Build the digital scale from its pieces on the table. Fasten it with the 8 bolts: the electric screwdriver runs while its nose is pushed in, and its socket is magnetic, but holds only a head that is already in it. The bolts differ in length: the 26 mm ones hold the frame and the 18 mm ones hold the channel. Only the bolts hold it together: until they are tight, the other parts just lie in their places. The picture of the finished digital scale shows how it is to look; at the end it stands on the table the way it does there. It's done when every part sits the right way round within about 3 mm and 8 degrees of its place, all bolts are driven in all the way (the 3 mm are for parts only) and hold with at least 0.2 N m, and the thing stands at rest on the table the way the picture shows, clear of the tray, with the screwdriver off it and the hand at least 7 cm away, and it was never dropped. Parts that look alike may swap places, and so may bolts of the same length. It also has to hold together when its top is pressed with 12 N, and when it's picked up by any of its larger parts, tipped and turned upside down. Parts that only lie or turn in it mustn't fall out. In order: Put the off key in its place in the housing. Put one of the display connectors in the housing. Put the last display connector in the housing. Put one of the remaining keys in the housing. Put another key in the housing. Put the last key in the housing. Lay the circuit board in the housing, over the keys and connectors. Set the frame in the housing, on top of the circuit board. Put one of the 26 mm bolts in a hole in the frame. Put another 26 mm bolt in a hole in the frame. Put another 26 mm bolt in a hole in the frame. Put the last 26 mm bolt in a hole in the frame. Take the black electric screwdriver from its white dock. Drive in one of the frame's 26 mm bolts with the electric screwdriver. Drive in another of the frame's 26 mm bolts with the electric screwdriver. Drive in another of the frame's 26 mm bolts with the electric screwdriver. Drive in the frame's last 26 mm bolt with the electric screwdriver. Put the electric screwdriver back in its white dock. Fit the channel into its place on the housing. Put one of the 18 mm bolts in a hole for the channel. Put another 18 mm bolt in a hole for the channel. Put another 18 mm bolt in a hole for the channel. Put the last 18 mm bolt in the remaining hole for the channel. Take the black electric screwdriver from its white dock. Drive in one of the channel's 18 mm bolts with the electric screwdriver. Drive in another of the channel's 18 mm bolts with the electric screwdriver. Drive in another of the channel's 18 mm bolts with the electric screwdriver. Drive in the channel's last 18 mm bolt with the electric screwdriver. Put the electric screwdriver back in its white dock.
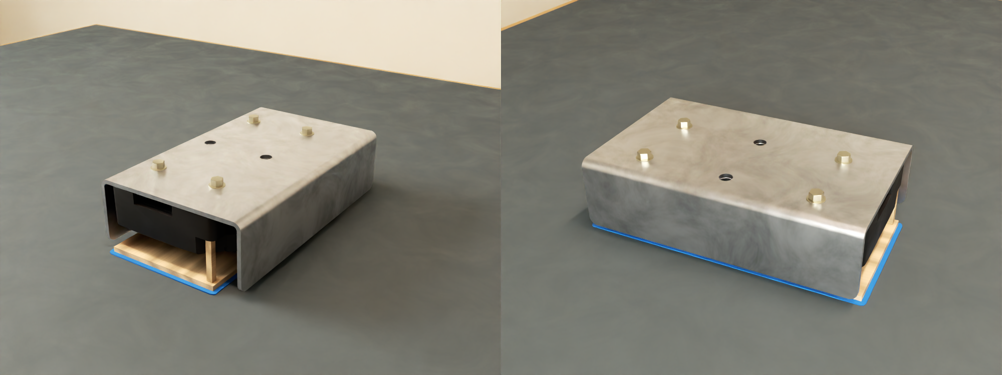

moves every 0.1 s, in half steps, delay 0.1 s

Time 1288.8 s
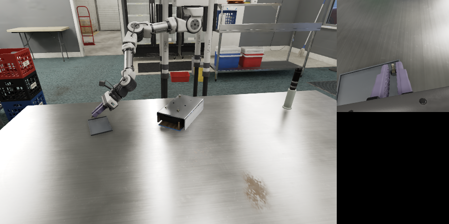C528 R408619468427561470462499592013e451534561

R566426513515498477500
R577426514517498473500
R585434517519498472500e503428510
R594444516519498472500
R600458518518498470500
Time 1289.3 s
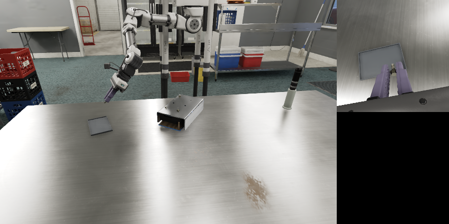C528 R428601472443579479459494591013e451516565

R604472518518498470500
R605482520518498470500e507478496
R608488521518496470500
R610492522517496471500
R610494522517496471500e504500487
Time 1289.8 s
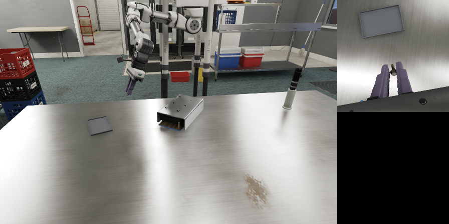C528 R456596477466593491455492589013e452511564

R609500520517498471500
R611502519517498471500e505510479
R613504518516498469500
R613502518516496469500e506520477
R612506521514496470500
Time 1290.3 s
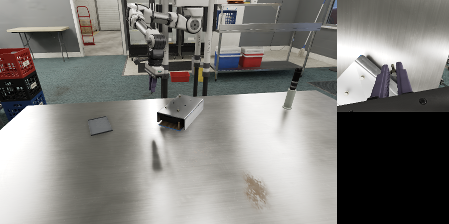C528 R484596482491599504450492586013e453514559

R611510523515496472500e507528474
R609514522515496472500
R606516522515496472500e508538471
R606524522514498470500
R600530520513498473500e511550474
